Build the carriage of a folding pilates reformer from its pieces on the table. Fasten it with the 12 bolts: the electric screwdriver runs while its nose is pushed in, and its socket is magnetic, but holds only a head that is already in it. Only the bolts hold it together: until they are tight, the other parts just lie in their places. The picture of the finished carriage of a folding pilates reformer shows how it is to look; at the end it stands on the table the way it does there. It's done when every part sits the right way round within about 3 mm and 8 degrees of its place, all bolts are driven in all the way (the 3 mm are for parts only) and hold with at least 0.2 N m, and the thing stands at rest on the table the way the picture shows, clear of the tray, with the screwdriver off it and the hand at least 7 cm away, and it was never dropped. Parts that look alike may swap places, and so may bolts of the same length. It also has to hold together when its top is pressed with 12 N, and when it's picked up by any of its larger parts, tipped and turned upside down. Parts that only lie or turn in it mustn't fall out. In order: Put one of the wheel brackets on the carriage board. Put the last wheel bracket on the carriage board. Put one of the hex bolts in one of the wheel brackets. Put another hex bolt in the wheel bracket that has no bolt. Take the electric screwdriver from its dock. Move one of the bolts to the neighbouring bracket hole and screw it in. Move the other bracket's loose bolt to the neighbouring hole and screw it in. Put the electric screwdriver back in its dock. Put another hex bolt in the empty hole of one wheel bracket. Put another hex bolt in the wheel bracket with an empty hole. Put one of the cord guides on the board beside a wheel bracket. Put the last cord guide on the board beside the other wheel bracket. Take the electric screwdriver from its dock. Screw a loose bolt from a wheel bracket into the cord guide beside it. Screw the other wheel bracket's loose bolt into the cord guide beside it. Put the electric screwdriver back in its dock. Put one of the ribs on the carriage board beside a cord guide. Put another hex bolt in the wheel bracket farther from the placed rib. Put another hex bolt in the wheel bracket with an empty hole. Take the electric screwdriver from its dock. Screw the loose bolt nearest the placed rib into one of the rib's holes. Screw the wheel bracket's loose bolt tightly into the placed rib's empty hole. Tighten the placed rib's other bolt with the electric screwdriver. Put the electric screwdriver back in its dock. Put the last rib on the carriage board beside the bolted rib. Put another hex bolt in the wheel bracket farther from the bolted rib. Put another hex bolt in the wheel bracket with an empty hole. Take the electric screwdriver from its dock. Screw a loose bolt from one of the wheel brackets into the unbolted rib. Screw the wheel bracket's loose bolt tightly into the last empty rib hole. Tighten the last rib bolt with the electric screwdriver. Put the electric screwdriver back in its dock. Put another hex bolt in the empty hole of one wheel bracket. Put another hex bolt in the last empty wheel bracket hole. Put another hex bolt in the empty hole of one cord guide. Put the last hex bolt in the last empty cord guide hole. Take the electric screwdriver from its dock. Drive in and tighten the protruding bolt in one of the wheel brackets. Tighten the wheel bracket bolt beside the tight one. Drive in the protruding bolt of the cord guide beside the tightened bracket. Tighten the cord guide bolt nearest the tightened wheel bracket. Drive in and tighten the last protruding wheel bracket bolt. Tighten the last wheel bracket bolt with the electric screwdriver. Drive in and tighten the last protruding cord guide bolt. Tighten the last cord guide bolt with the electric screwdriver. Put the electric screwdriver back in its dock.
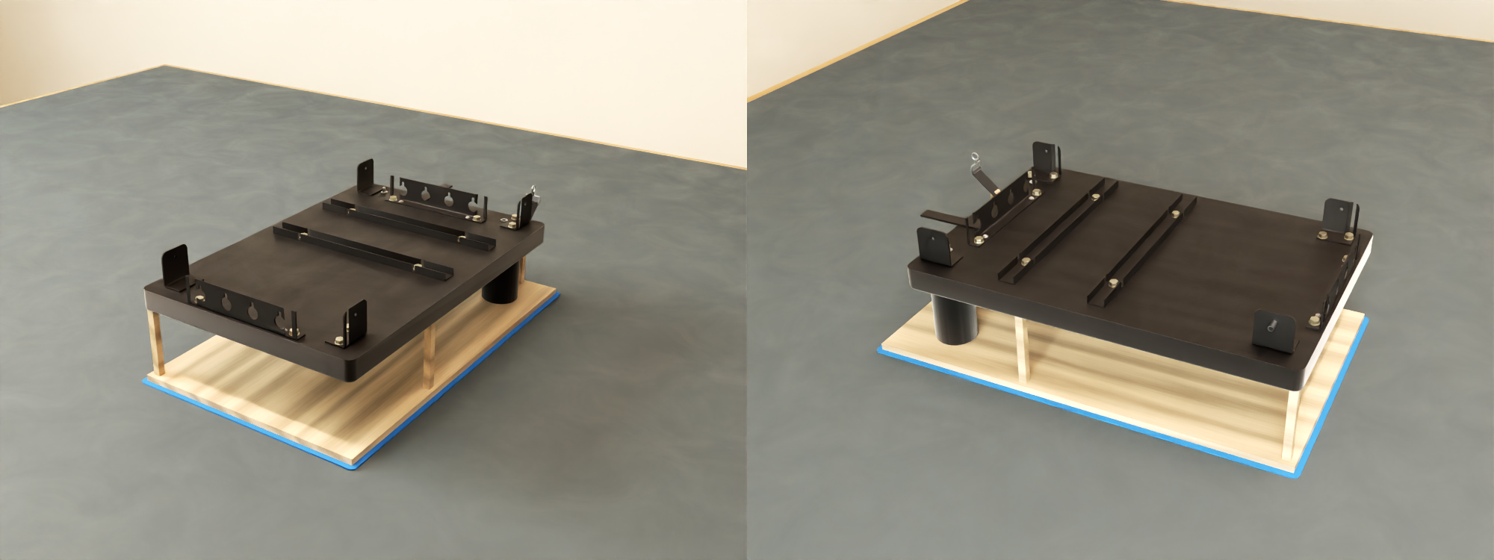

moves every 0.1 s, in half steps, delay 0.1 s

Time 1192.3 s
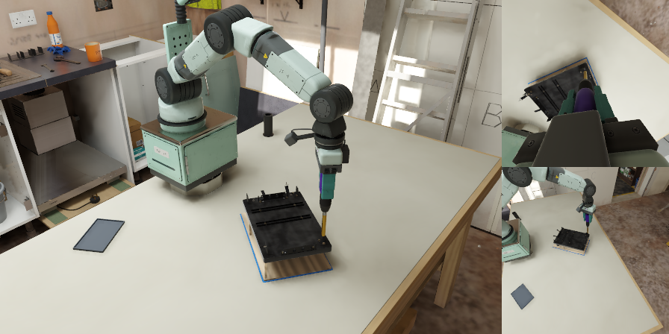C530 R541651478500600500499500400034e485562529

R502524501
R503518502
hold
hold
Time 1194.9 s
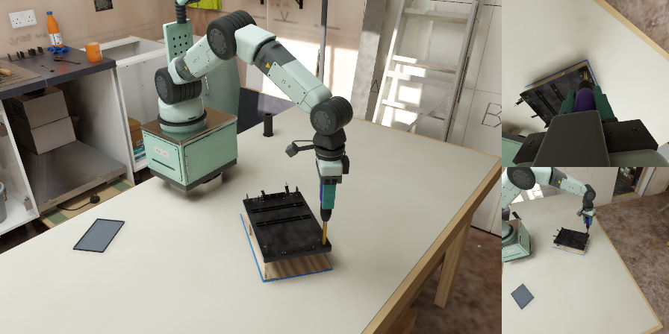C530 R542657478501600500499500400034e487565527

hold
R500508500
R502508501
hold
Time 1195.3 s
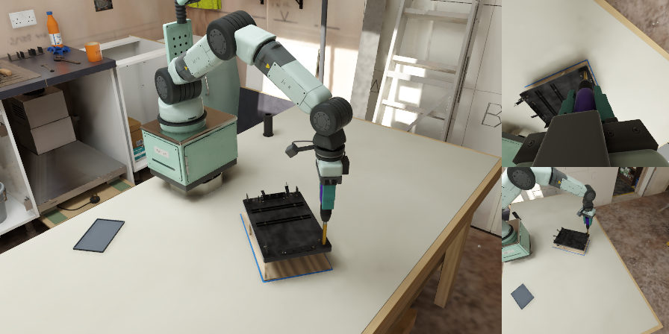C530 R542658478501600500499500400034e487565527

hold
hold
R500508500
hold
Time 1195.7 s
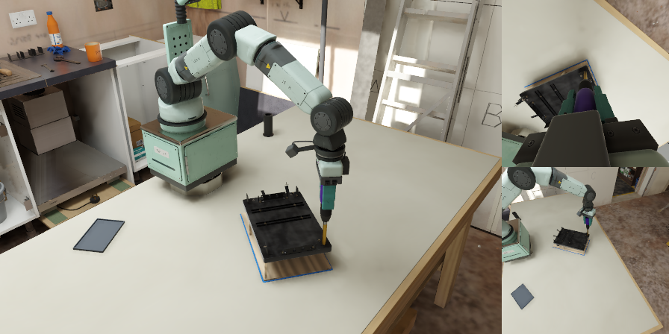C530 R542658478501600500499500400034e487565527

hold
R501508503
hold
R502508501
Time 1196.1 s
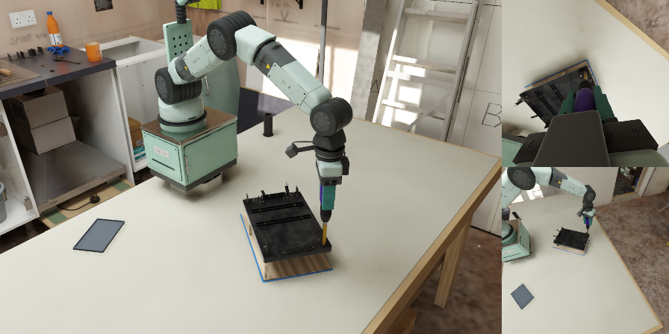C530 R542658478501600500499500400034e487565527

hold
R500508500
hold
hold
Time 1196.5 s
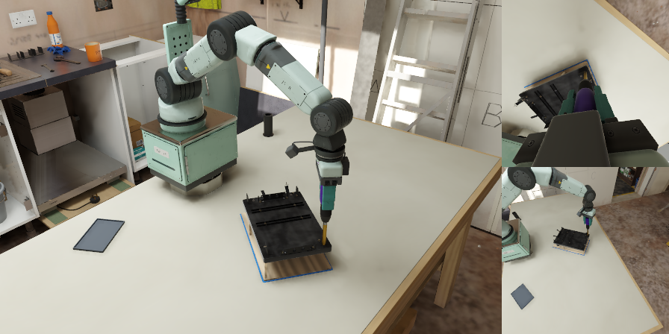C530 R542658478501600500499500400034e487565527

hold
hold
hold
hold
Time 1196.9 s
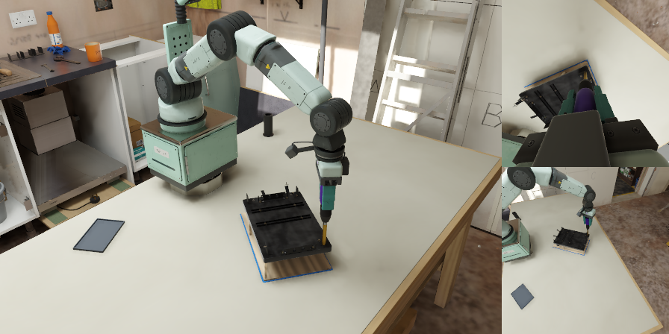C530 R542658478501600500499500400034e487565527

hold
hold
hold
hold
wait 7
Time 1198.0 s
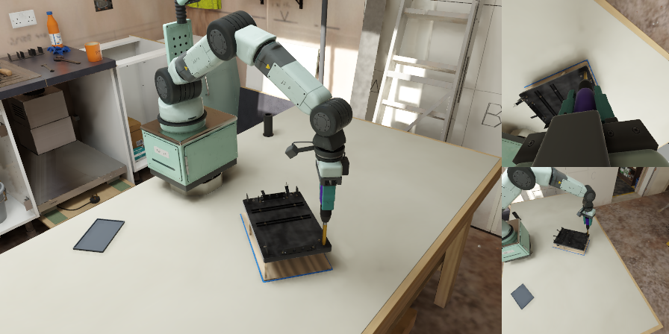C530 R542658478501600500499500400034e487565527

hold
hold
hold
hold
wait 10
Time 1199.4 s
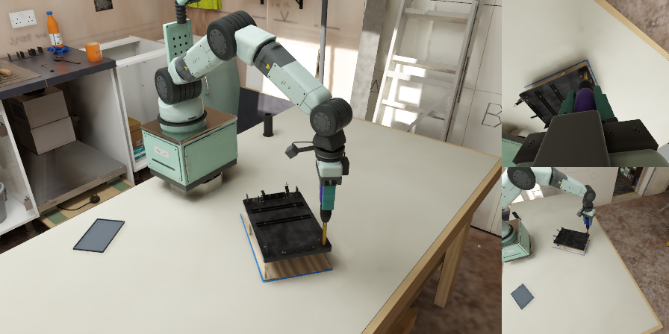C530 R542658478501600500499500400034e487565527

hold
hold
hold
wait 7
R502500501
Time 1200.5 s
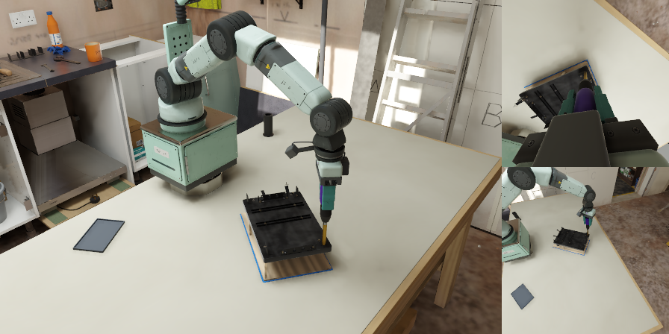C530 R542658478501600500499500400034e487565527

R502492501
R500486500
R500480500
R496466500500504500500
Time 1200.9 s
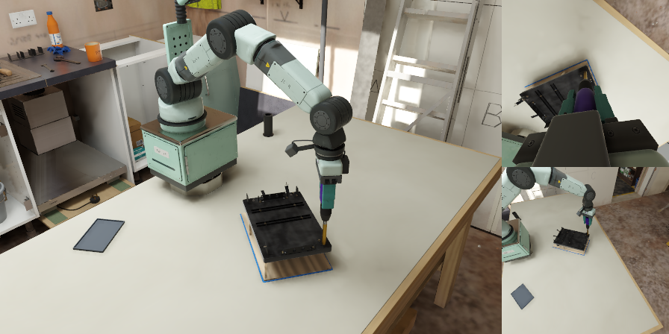C530 R542656478501600500499500400034e486564528

R488458498499510502500
R470456492499530502500
R452464487502550501500
R438472483500566500500
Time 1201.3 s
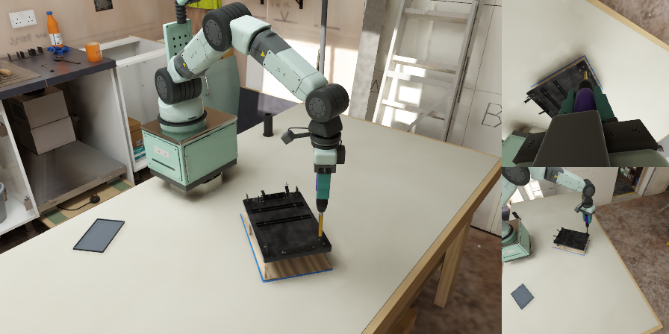C530 R536648476500600500479500402034e483558530

R430480481500578500500
R429484483500584500500
R430486481500582500500
R440492484500568500500
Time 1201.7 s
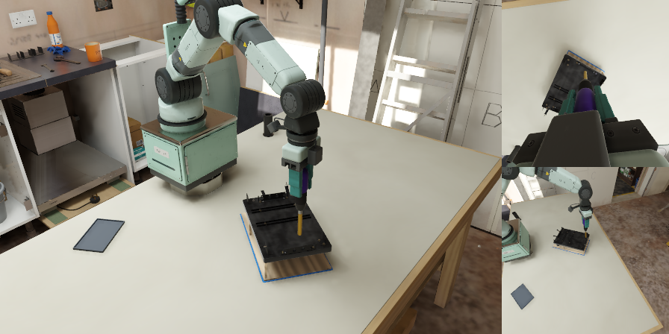C530 R520644472501600499425500434034e478552533

R447500488502552501500
R466514492502534501500
R482522495500522500500
R496518500499510502500
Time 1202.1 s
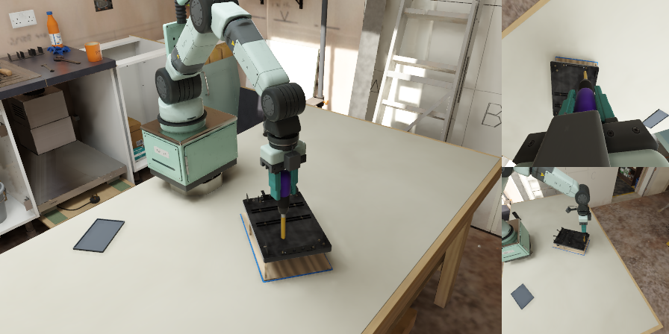C530 R514647470501600500412500452034e476551533

hold
R500500500500500500500
hold
hold
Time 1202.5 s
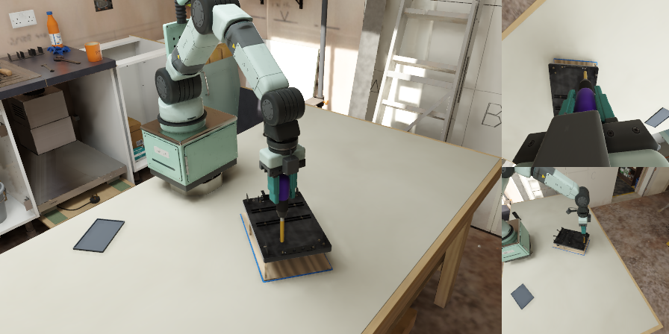C530 R514648470500600499411500454034e477552533

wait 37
R495506501500500496500
R487516502499500490500
R484524500498500487500
R486528501498500487500
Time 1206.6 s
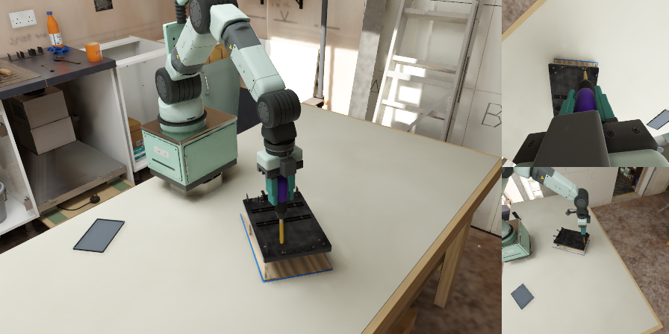C530 R512651471506600499412505453034e474551532

R489526499499500490500
R495518497
R501508498
R501502498
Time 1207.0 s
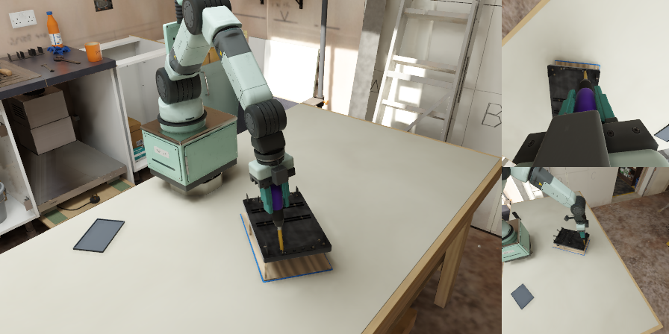C530 R511656470510599498412508453034e472551530

hold
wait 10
R498498499
hold
hold
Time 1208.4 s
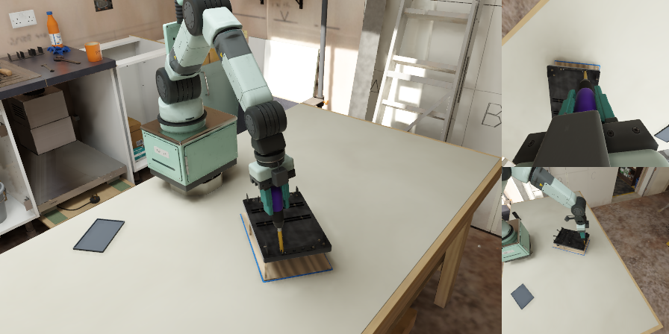C530 R511656470510599498412508453034e472551530

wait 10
R500500500
R500502500
hold
R502502501
hold
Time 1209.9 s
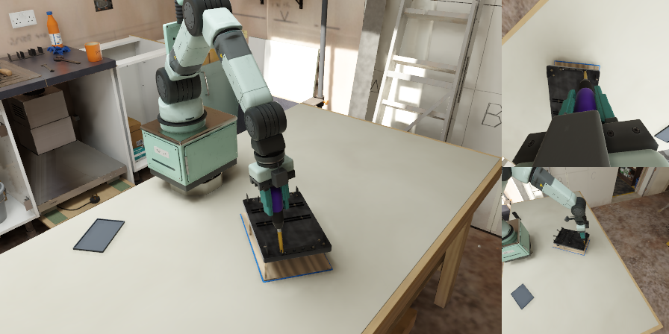C530 R511656470510599498412508453034e472552530

R500502500
hold
hold
hold
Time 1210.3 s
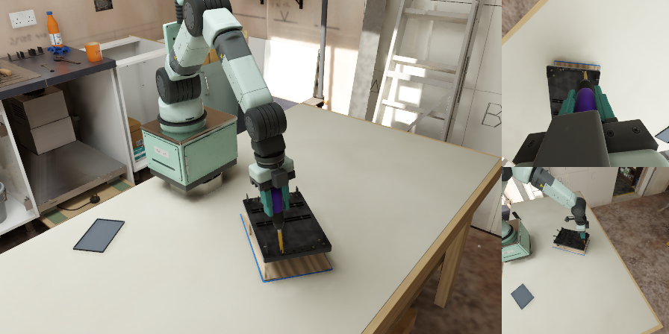C530 R511657470510599498412508453034e472552530

hold
hold
hold
hold
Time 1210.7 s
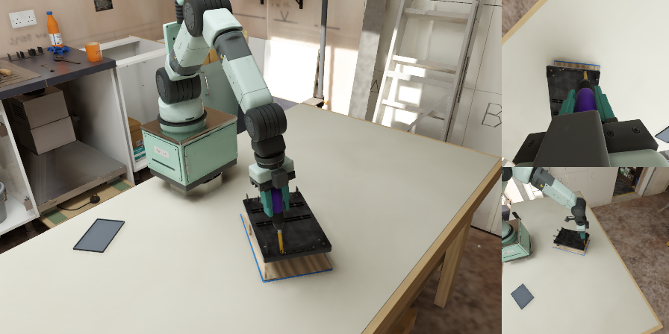C530 R511657470510599498412508453034e472552530

hold
hold
hold
hold
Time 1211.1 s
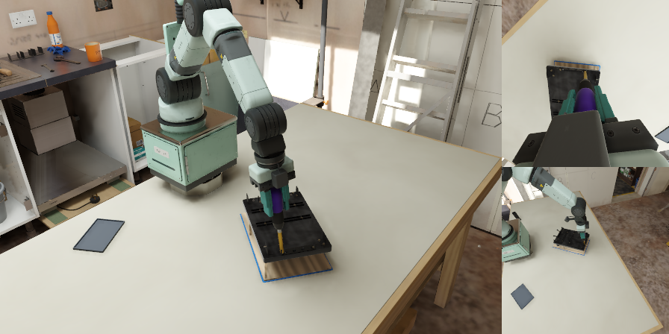C530 R511657470510599498412508453034e472552530

hold
R500500500
hold
hold
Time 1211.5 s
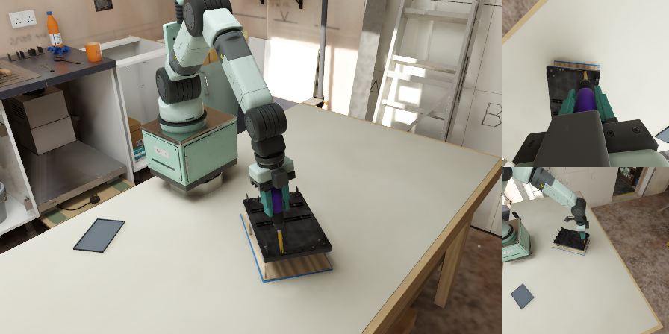C530 R511657470510599498412508453034e472552530

hold
hold
R500500500
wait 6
R504500500501500503500
R509498500501500507500
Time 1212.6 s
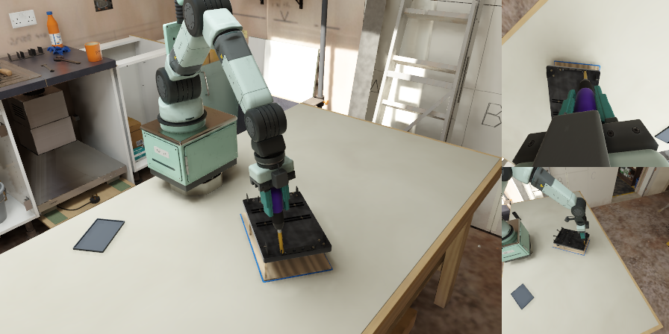C530 R511657470510600499412508453034e472552530

R514498499500500512500
R517498498502500513500
R514500499503500511500
hold
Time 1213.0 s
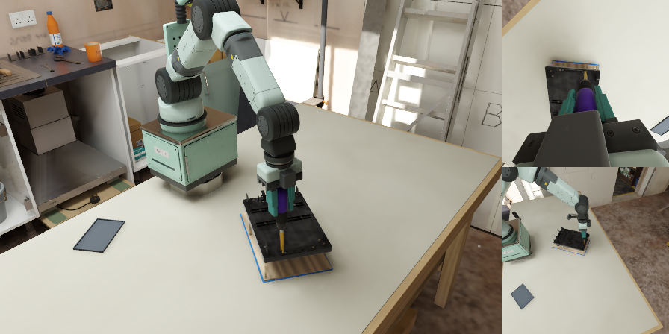C530 R514657470500600500412500453034e478555530

R503500502499500502500
hold
R500500500
hold
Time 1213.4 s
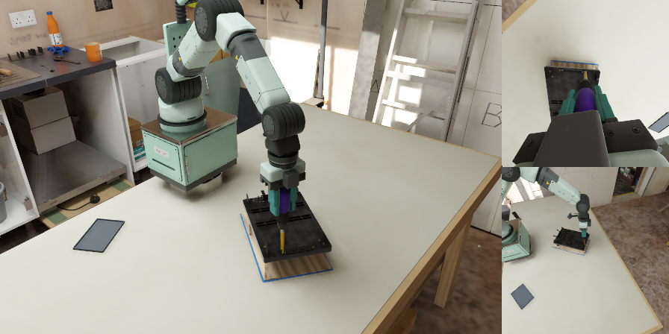C530 R514657470500600499412500453034e479555530

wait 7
R500504500
R500506500
R500508500
R500508500
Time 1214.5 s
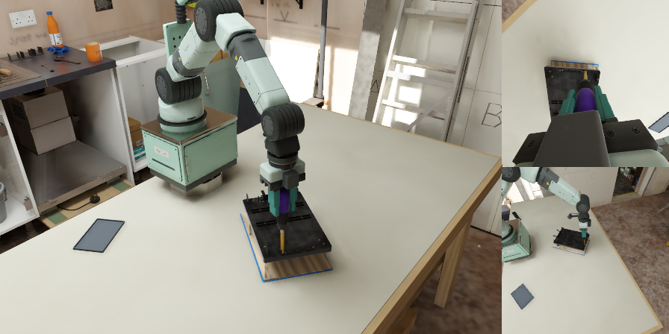C530 R514657470500600499411500453034e479556530

R500508500
hold
hold
hold
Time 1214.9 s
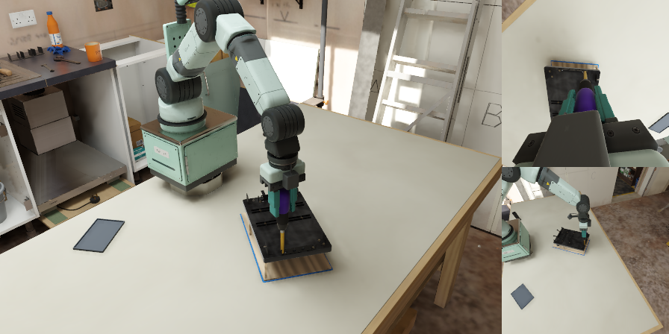C530 R514657470500600499412500453034e479556530

hold
hold
R502508501
hold
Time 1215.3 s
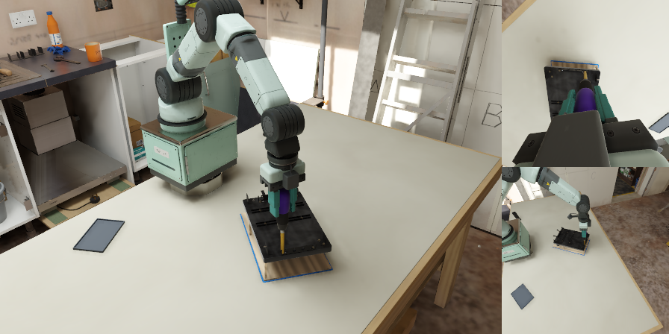C530 R514658470500600499411500453034e479556530

hold
R500506500
hold
hold
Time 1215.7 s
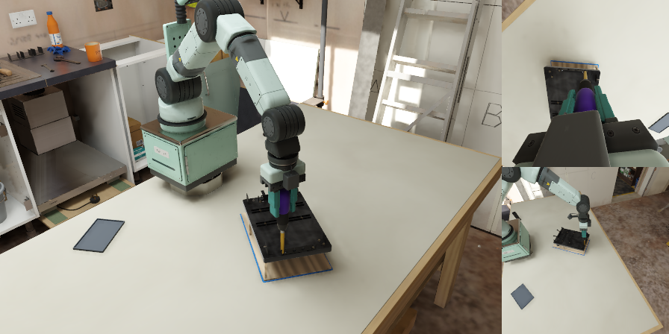C530 R514658470500600499412500453034e479556530

R500508500
hold
hold
hold
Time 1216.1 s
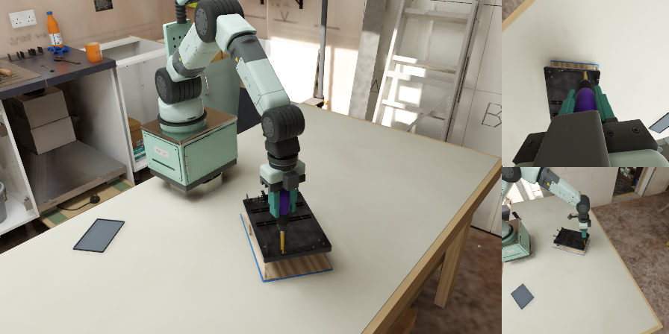C530 R514658470500600499412500453034e479556530

hold
hold
hold
R500508500
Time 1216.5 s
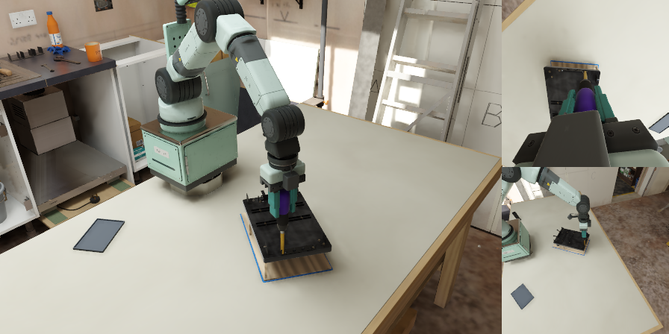C530 R514658470500600499412500453034e479556530

hold
hold
hold
hold
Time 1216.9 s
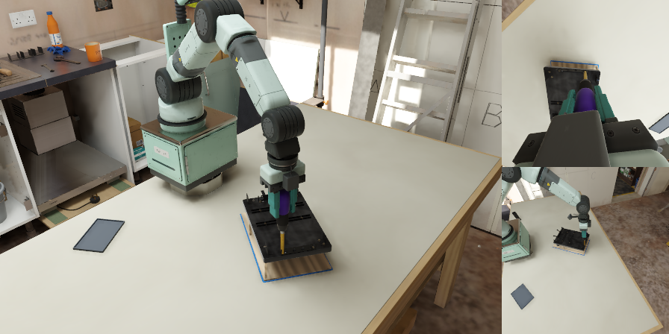C530 R514658470500600499412500453034e479556530

hold
hold
hold
hold
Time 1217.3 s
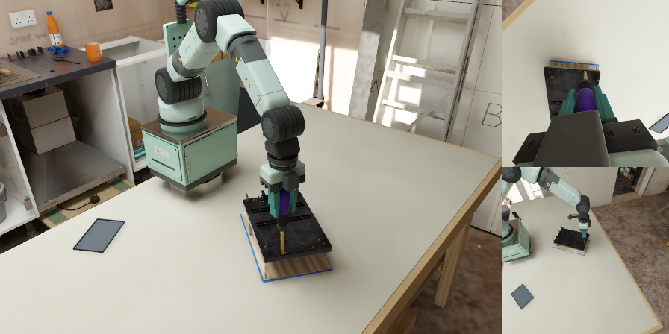C530 R514658470500600499412500452034e479556530

hold
hold
hold
hold
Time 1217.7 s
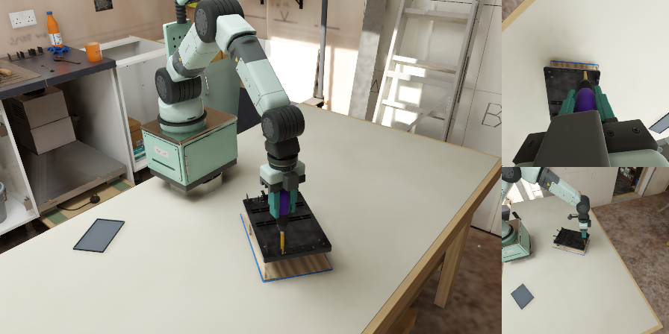C530 R514658470500600499412500453034e479556530

hold
hold
hold
hold
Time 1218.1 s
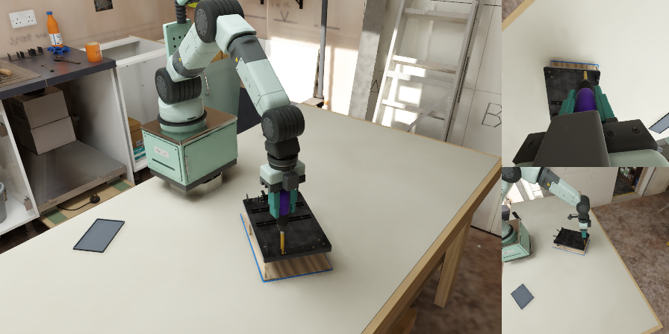C530 R514658470500600499412500453034e479556530

hold
hold
hold
hold
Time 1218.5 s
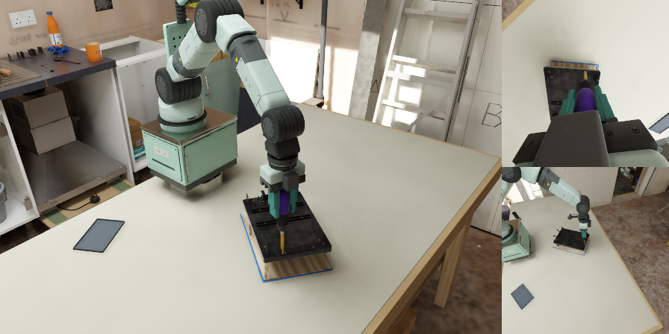C530 R514658470500600499412500453034e479556530

hold
hold
hold
hold
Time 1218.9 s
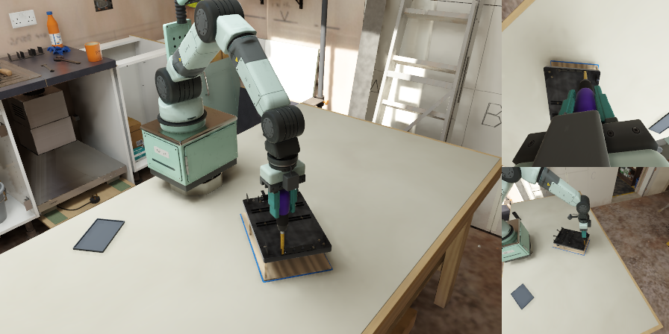C530 R514658470500600499412500453034e479556530

hold
hold
hold
hold
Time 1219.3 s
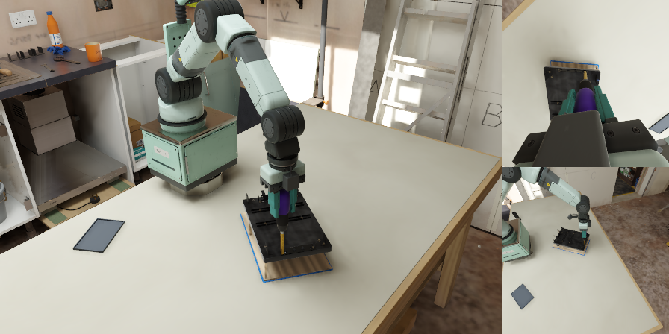C530 R514658470500600499412500453034e479556530

hold
hold
hold
hold
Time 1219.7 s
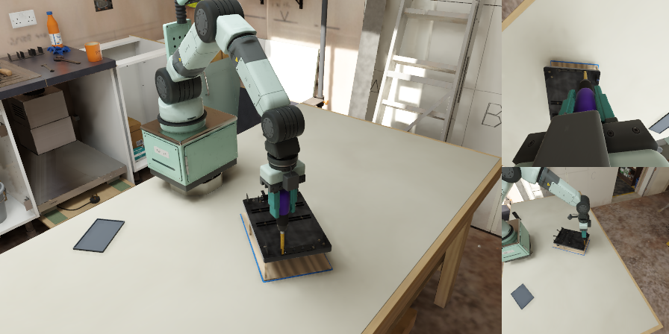C530 R514658470500600499412500453034e479556530

hold
R502498501
R502490501
R500484500
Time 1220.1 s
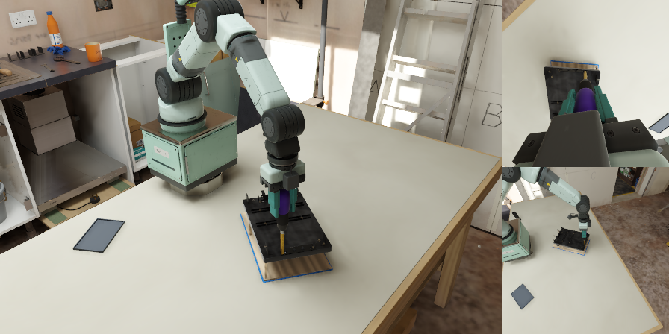C530 R514658470500600499412499453034e479556530

R500476500
R501464505500496500500
R506458510500490500500
R519460511500480500500
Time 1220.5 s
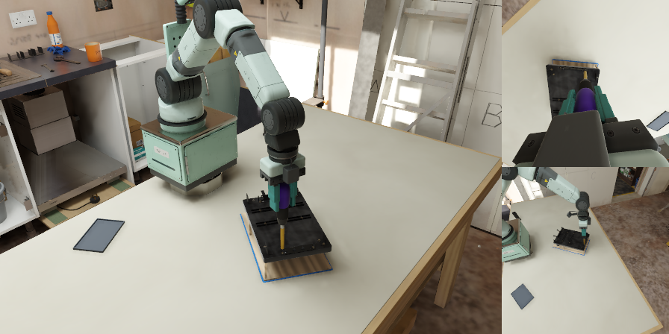C530 R515651471500600499413500451034e477553532

R532472509500470500500
R543482506500464500500
R544488507500464500500
R544490507500464500500
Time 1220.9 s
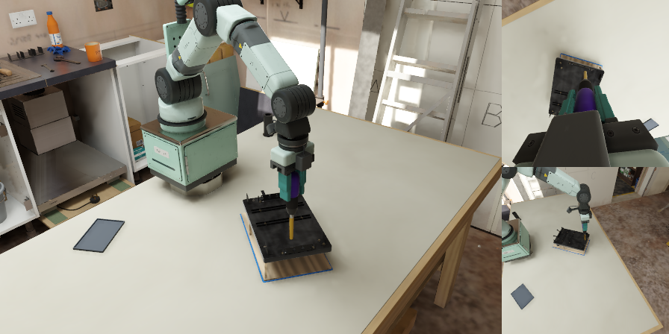C530 R522647473500600499427500432034e479553533

R546490508500464500500
R551492508500472500500
R550496510500482500500
R534508508
